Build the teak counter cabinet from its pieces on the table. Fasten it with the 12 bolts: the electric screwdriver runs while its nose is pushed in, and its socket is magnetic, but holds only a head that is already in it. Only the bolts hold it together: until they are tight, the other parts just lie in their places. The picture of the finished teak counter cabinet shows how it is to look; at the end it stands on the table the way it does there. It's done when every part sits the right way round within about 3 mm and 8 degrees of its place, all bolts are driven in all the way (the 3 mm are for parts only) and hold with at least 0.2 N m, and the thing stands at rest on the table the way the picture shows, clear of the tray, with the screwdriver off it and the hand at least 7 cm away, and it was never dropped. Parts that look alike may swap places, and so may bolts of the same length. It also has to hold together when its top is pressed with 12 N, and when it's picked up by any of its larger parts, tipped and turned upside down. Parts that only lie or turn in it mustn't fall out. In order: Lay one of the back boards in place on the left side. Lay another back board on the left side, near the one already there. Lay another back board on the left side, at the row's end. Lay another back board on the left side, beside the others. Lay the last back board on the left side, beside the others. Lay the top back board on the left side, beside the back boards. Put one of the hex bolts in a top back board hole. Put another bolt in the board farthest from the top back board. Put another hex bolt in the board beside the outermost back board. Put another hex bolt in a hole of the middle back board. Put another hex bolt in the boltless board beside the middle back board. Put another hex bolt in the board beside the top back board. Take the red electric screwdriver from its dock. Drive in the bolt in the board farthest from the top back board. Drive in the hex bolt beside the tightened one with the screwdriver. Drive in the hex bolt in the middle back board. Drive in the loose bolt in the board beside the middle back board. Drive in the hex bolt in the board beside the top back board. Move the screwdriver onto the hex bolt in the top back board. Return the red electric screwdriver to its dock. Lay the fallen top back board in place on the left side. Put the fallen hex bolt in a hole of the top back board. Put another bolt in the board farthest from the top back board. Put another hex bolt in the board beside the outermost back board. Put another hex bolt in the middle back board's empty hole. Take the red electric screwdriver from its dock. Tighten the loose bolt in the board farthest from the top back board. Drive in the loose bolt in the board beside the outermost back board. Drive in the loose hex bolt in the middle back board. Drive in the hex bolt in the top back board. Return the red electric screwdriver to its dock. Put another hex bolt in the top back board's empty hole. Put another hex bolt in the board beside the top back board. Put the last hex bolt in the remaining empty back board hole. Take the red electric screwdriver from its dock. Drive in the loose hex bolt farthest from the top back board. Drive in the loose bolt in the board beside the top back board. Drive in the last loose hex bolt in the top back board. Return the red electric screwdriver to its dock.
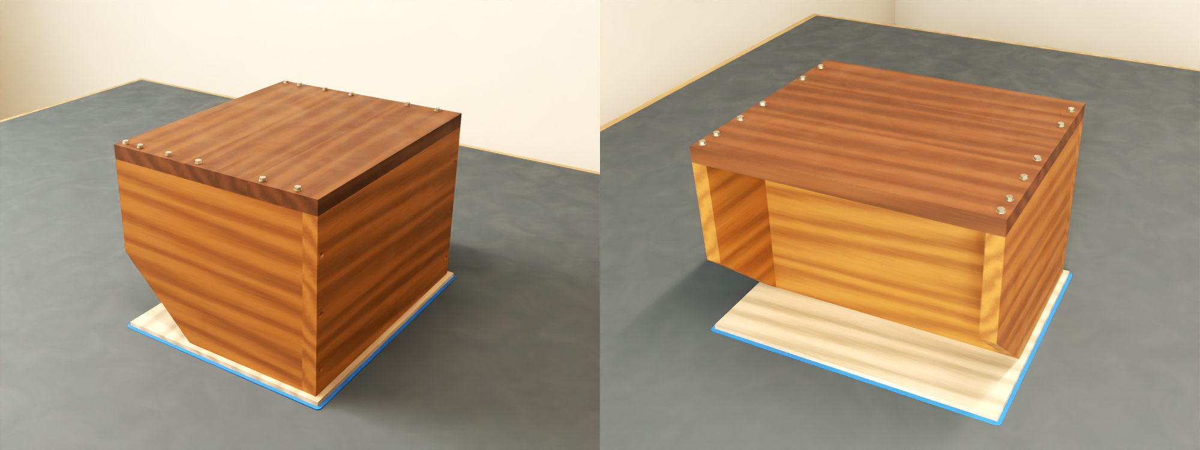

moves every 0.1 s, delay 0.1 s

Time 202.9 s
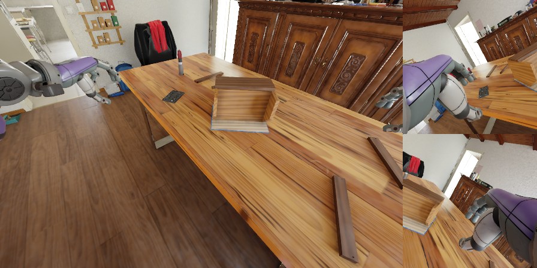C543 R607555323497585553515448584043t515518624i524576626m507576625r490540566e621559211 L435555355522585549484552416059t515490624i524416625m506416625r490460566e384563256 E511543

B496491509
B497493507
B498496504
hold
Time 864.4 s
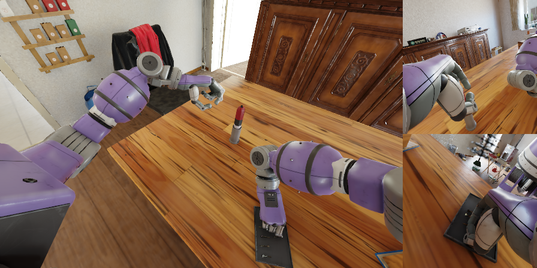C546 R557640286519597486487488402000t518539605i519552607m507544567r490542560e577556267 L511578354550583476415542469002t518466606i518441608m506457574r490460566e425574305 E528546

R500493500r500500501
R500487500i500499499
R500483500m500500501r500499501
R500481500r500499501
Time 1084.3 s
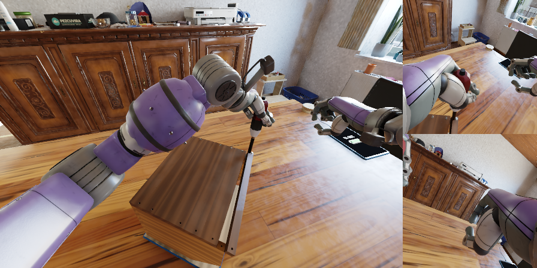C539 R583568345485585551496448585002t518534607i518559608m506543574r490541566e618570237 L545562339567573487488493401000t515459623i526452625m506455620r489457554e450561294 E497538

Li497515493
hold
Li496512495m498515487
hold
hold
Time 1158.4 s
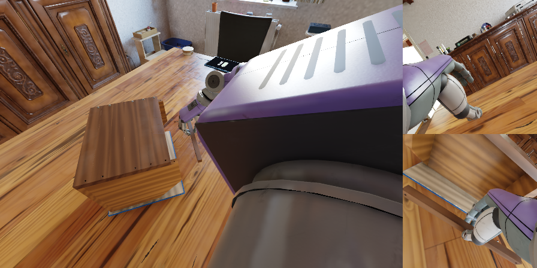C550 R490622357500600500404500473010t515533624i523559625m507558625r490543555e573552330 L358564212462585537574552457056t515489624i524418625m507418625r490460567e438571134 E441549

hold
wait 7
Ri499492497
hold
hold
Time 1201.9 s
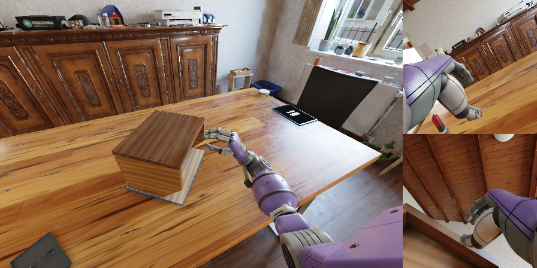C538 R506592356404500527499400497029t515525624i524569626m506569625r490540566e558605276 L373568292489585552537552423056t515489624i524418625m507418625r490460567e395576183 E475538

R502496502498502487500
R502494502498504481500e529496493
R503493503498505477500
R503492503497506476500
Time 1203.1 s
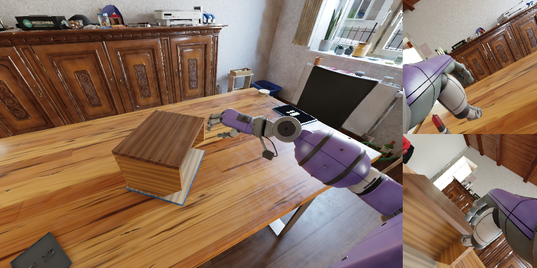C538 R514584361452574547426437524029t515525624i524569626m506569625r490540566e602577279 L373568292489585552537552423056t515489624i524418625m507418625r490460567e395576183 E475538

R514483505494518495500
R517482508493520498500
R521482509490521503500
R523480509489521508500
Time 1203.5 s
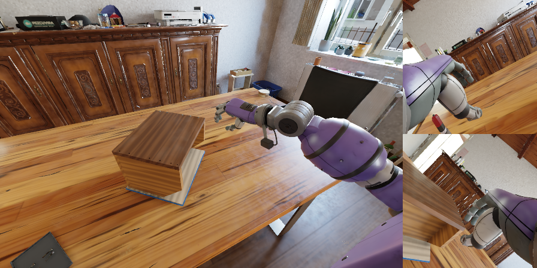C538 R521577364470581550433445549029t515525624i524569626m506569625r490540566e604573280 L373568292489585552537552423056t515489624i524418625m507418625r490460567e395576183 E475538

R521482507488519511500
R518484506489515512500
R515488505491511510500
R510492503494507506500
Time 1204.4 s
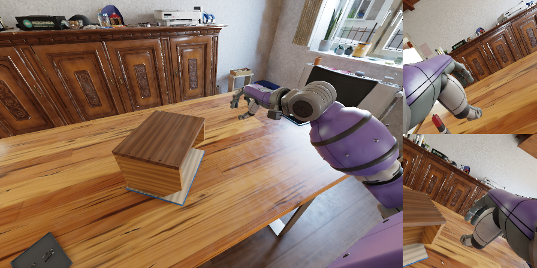C538 R531568367466585541463448577029t515525624i524569626m506569625r490540566e601577281 L373568292489585552537552423056t515489624i524418625m507418625r490460567e395576183 E475538

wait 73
Lt500501500i499498500m500501500
Lt500506501i498492501m499513495
Lt500514501i495484501m498529480
Lt500520499i494483499m499534462
Lt501517498i494486497m501524458
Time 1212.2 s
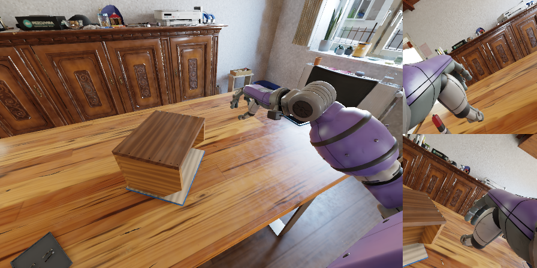C538 R531568367467585541463448577029t515525624i524569626m506569625r490540566e601577281 L373568292489585552537552423061t515499625i520405627m505440612r490460567e395576183 E475538

Lm501510471
Lm501501489
Lt500501500m500500496
hold
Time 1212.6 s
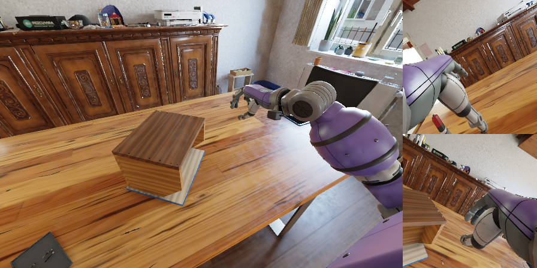C538 R531568367467585541463448577029t515525624i524569626m506569625r490540566e601577281 L373568292489585552537552423072t515513623i515395624m506456575r490460567e395576183 E475538

hold
Rt500499500i500502500m500499500
Rt500491502i499511502m499491494
Rt500479502i496524502m499478477
Rt501469500i496530499m500478462
Rt501472497i495525496m502487462
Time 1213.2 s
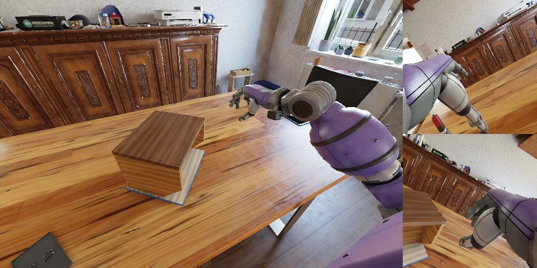C538 R531568367467585541463448577039t514515626i523581628m504558617r490540566e601577281 L373568292489585552537552423072t515512623i515395624m506456574r490460567e395576183 E475538

Ri494513496m501497476
Ri496505498m500498490
Rm500499494
hold
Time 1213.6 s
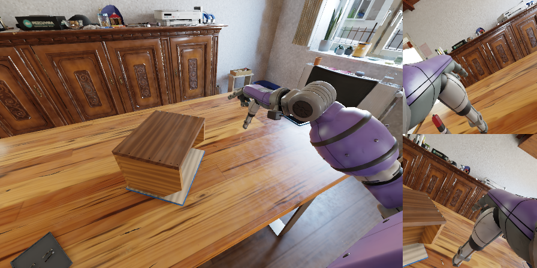C538 R531568367467585541463448577071t515488623i516605624m506544578r490540566e601577281 L373568292489585552537552423072t515512623i515395624m506456574r490460567e395576183 E475538

hold
hold
B501497501
B503494502
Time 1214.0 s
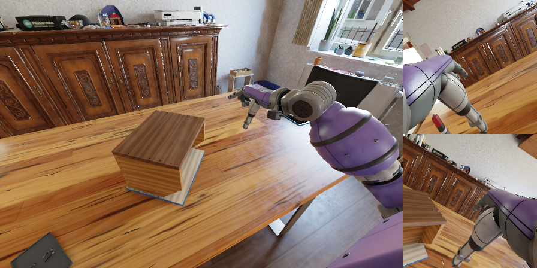C538 R531568367467585541463448577072t515488623i515606624m506544575r490540566e601577281 L373568292489585552537552423072t515512623i515395624m506456574r490460567e395576183 E475538

B504491503
B505488504
B506485506
B507482507
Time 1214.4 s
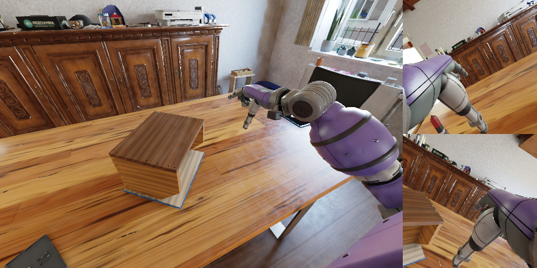C538 R531568367467585541463448577072t515488623i515606624m506544575r490540566e601577280 L373568292489585552537552423072t515512623i515395624m506456574r490460567e395576183 E475538

B508479507
B510476508
B511474509
B511472510
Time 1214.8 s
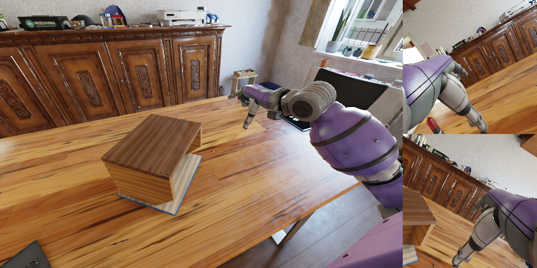C538 R531568367467585541463448577072t515488623i515606624m506544575r490540566e600577279 L373568292489585552537552423072t515512623i515395624m506456574r490460567e394576183 E475538

B512470511
B513469511
B514467512
B515465513
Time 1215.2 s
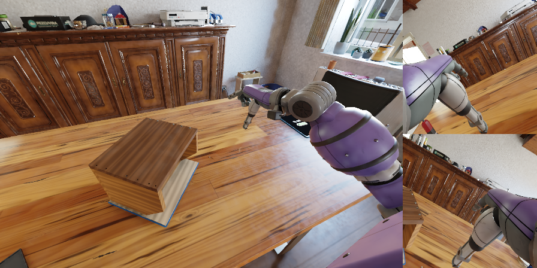C538 R531568367467585541463448577072t515488623i515606624m506544575r490540566e600577279 L373568292489585552537552423072t515512623i515395624m506456574r490460567e394576183 E475538

B515464513
B515463513
B515462513
B516462514
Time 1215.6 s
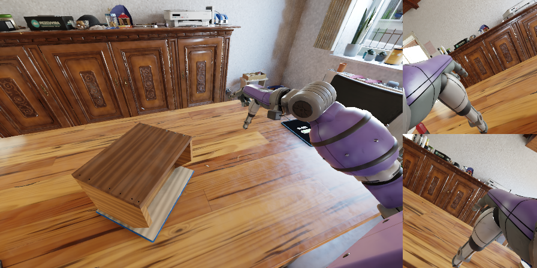C538 R531568367467585541463448577072t515488623i515606624m506544575r490540566e600577279 L373568292489585552537552423072t515512623i515395624m506456574r490460567e394576182 E475538

B516462514
B516461514
B516461514
B516462514
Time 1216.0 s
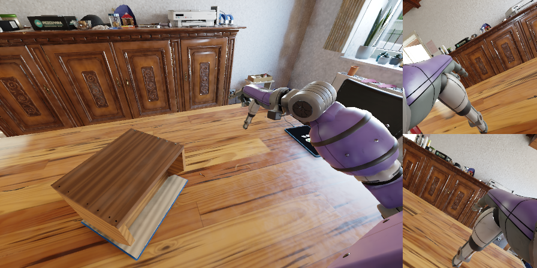C538 R531568367467585541463448577072t515488623i515606624m506544575r490540566e600577279 L373568292489585552537552423072t515512623i515395624m506456574r490460567e394576182 E475538

B516462513
B515463513
B514465512
B514467512
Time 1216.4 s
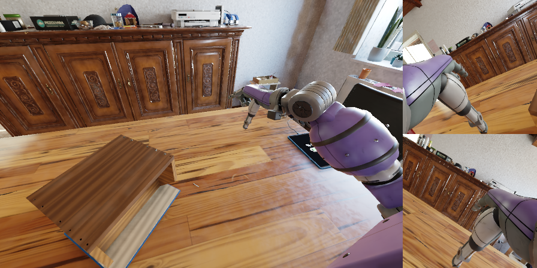C538 R531568367467585541463448577072t515488623i515606624m506544575r490540566e600577279 L373568292489585552537552423072t515512623i515395624m506456574r490460567e394576182 E475538

B514468512
B513469511
B511471510
B511473510
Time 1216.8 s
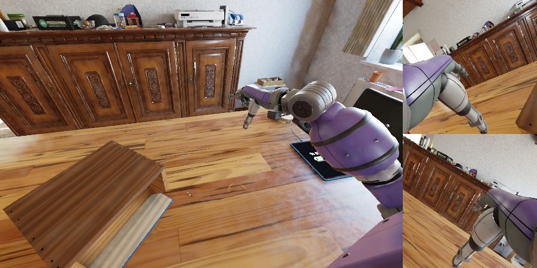C538 R531568367467585541463448577072t515488623i515606624m506544575r490540566e600577279 L373568292489585552537552423072t515512623i515395624m506456574r490460567e394576182 E475538

B510477509
B509479507
B507481506
B506484506
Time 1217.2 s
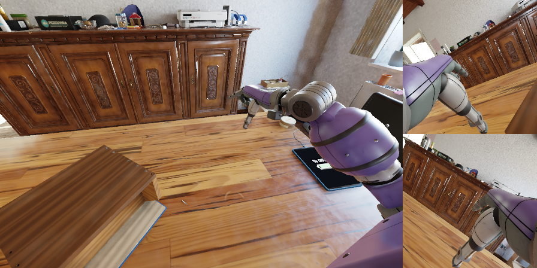C538 R531568367467585541463448577072t515488623i515606624m506544575r490540566e600577280 L373568292489585552537552423072t515512623i515395624m506456574r490460567e395576183 E475538

B505487505
B504491503
B503493502
hold
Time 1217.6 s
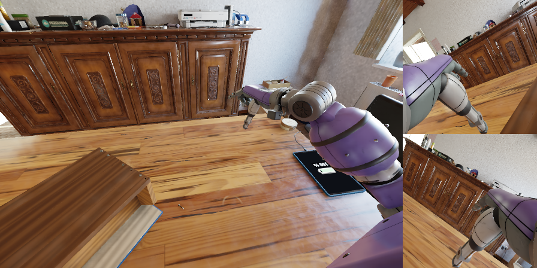C538 R531568367466585541463448577072t515488623i515606624m506544575r490540566e601577280 L373568292489585552537552423072t515512623i515395624m506456574r490460567e395576183 E475538

hold
hold
hold
hold
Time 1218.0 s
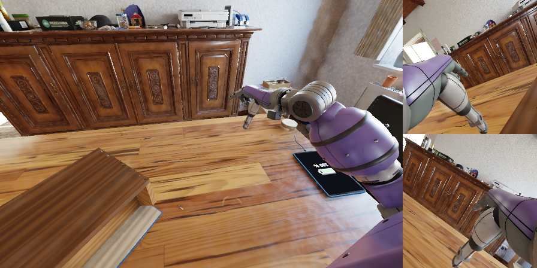C538 R531568367467585541463448577072t515488623i515606624m506544575r490540566e601577281 L373568292489585552537552423072t515512623i515395624m506456574r490460567e396576184 E475538

hold
hold
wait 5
E505505
E524524
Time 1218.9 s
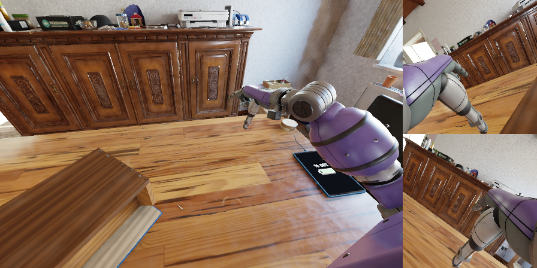C538 R531568367467585541463448577072t515488623i515606624m506544575r490540566e601577281 L373568292489585552537552423072t515512623i515395624m506456574r490460567e395576183 E475538

E548548
E563563
E556556
hold
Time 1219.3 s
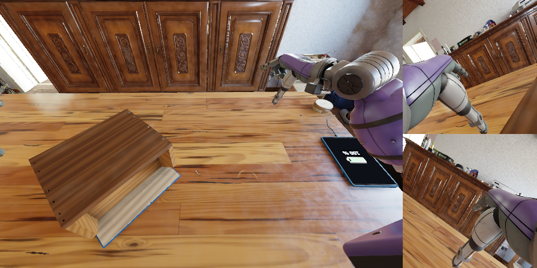C550 R558564360475585547479448583072t515488623i515606624m506544575r490540566e609572262 L388564318500585553521552417072t515512623i515395624m506456574r490460567e389572207 E486549

hold
hold
hold
hold
hold
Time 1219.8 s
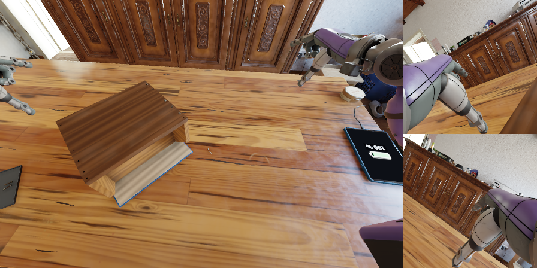C554 R569562356479585549486448584072t515488623i515606624m506544575r490540566e612571254 L396562328504585553514552416072t515512623i515395624m506456574r490460567e387570217 E491554

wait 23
R498502500501500500500t500504501i500496501
R492505502504499500500t500510502i500491502
R483511504508498500500t500512501i500489501
R471518506513497500500t500512499i500487497
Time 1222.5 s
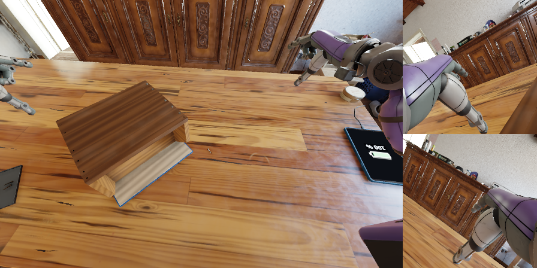C554 R566564357479583552485444582062t516494625i516599625m506544575r490540566e611572253 L396562328504585553514552416072t515512623i515395624m506456574r490460567e387570217 E491554

R463523507516496499500t499510494i499489492
R459526508517495497500t500511488i500488485
R459527507516494496500t501511484i501489486
R461527505513493495500t501510487i501489490
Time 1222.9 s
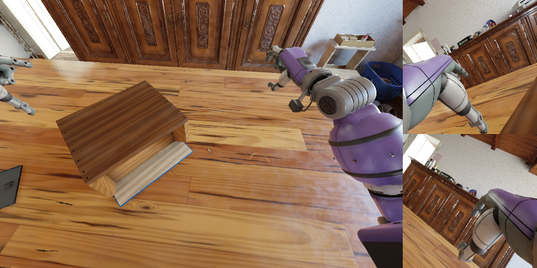C554 R550573360477569568478428566037t516510616i515581614m506544575r490540566e599586251 L396562328504585553514552416072t515512623i515395624m506456574r490460566e387570217 E491554

R463527502511492493500t501512493i501490497
R463528501509491490500t500511497i501490499
R464530499506489488500t501511499i502488500
R465531497503487487500i502489500
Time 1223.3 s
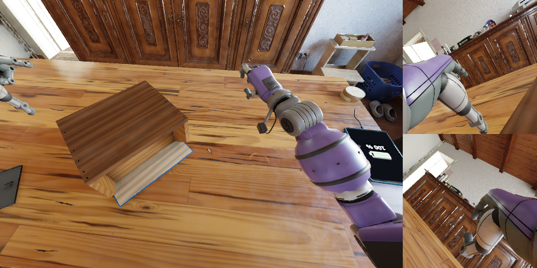C554 R533585362476561576461423550017t517524606i517568608m506544575r490540566e591593251 L396562328504585553514552416072t515512623i515395624m506456574r490460567e387570217 E491554

R468530494500485486500t501505500i501495500
R470530491496483484500t500505500i500497500
R475528489493483484500
R478527488491482484500t500498499i501495498m500500499
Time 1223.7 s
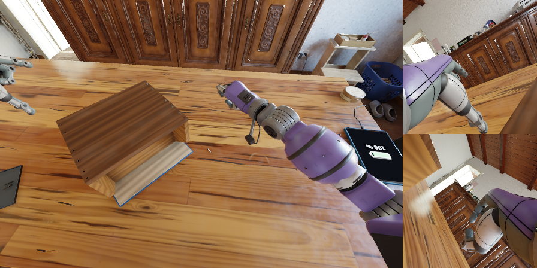C554 R519599358474568569434435538005t517532606i518560608m506544574r490540566e596586259 L396562328504585553514552416072t515512623i515395624m506456574r490460567e387570217 E491554

R482525487490481485500t500501498i501493497m500500497r500500497
R486525487488481485500t501506497i502490495m500500497e509450543
R490524487486481485500t501507497m500500497r500500497e500454540
R492521487485481486500t500498502i499506503m500500502r500500502
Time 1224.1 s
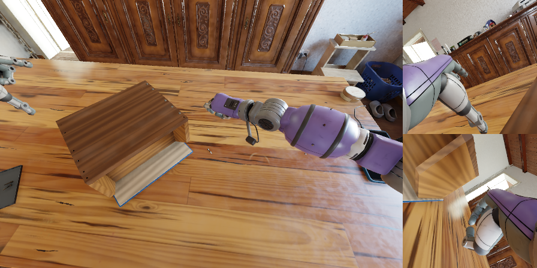C554 R511611352474582551413458525000t518535604i520551604m506544572r490540563e601568276 L396562328504585553514552416072t515512623i515395624m506456574r490460567e387570217 E491554

R493518487485482487500t499499503m500500503r500500503
R492517486485481488500
R492516485485481489500t500501501
R493515486486481490500
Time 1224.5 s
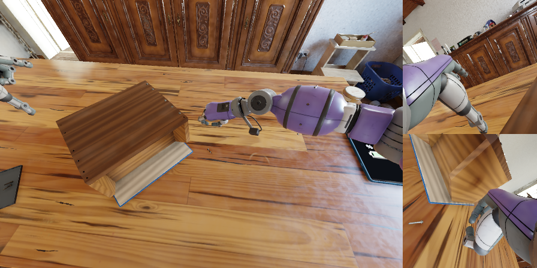C554 R508620345481595525402479506001t517535606i519559608m506544574r490540566e596558288 L396562328504585553514552416072t515512623i515395624m506456574r490460567e387570217 E491554

R494515487486481491500
R496515487485481491500
R496516485484481491500
R496517485484481491500
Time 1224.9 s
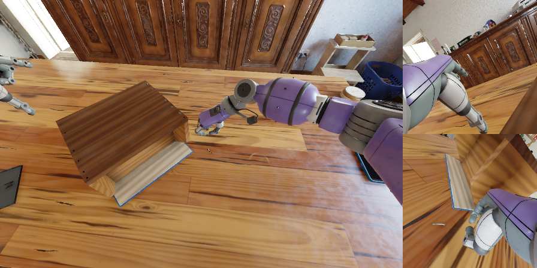C554 R506627338491600500402491480001t518535607i519559608m506544574r490540566e584560295 L396562328504585553514552416072t515512623i515395624m506456574r490460567e387570217 E491554

R497514487486482492500
R498510490490487494500
R499507493493492496500
hold
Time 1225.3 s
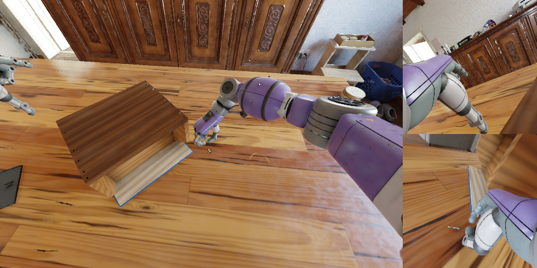C554 R505633332503598481409495459001t518535607i519559608m506544574r490540566e568563301 L396562328504585553514552416072t515512623i515395624m506456574r490460567e387570217 E491554

hold
R501500500500500499500
R500500500
hold
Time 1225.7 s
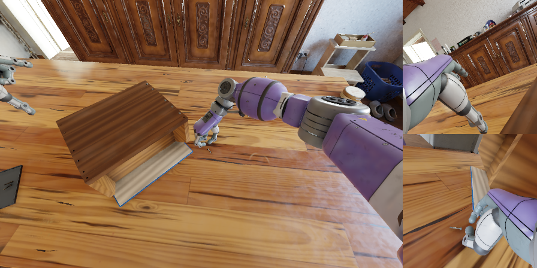C554 R505633332504598479409495458001t518535607i519559608m506544574r490540566e565563301 L396562328504585553514552416072t515512623i515395624m506456574r490460567e387570217 E491554

hold
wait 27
R501501499500499500500
R503503496
R505506493500497500500e505499499
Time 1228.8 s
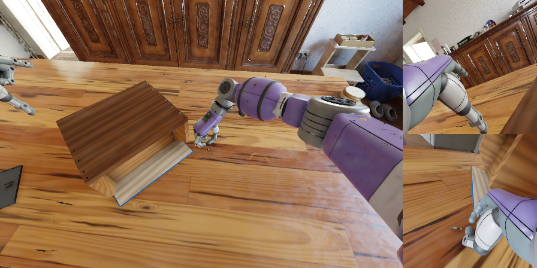C554 R506633332505598479410495457001t518535607i519559608m506544574r490540566e565563301 L396562328504585553514552416072t515512623i515395624m506456574r490460567e387570217 E491554

R507509490500495500500
R506509491500496500500
R504508494500497500500
R502507497
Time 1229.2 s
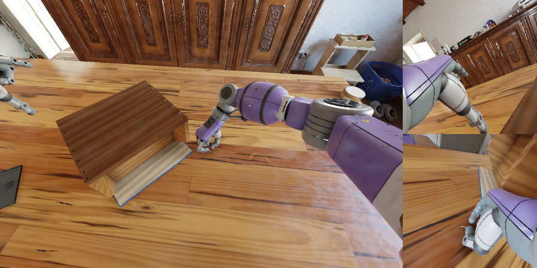C554 R508637328506598480412495453001t518535607i519559608m506544574r490540566e567564300 L396562328504585553514552416072t515512623i515395624m506456574r490460567e387570217 E491554

R500507499
R500505500
R500503500
hold
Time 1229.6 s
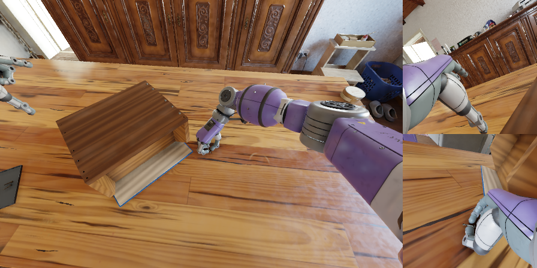C554 R508639328506598480413495452001t518535606i519559608m506544574r490540566e566565300 L396562328504585553514552416072t515512623i515395624m506456574r490460567e387570217 E491554

hold
R500502499
Rt499499501
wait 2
Rt500504501i500495500
hold
Ri500495500
Ri501495499
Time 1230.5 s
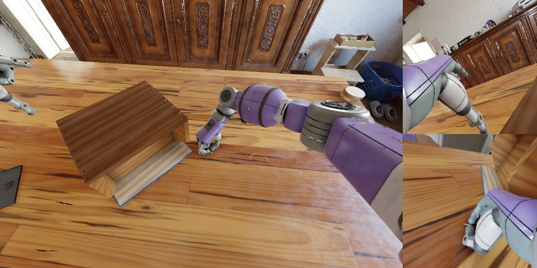C554 R508639328506598480413495452000t518537606i519556608m506544574r490540566e567565300 L396562328504585553514552416072t515512623i515395624m506456574r490460567e387570217 E491554

hold
Rt499502500
Rt500499500i500499500
Rt500501499i500498499m500500498r500500499
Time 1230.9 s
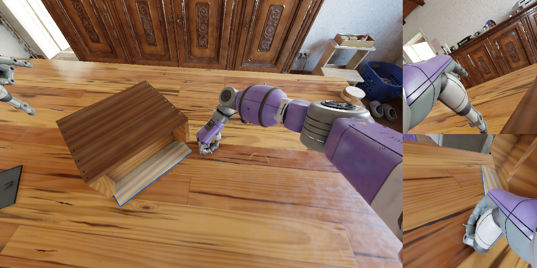C554 R508639328506598480413495452000t518539606i519552608m506543574r490540566e567565300 L396562328504585553514552416072t515512623i515395624m506456574r490460567e387570217 E491554

Rm500500497r500500497
Rt500502499m500500497
R500502500m500500497r500500497
Rm500500497r500501497
